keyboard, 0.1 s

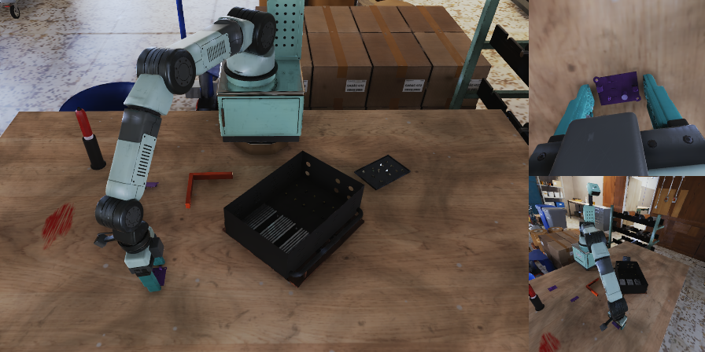R -264 882 612, 17 99 1, 5 0 -100, 66. Camera 897, 0 67 74, 100 0 0

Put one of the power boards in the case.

> x3
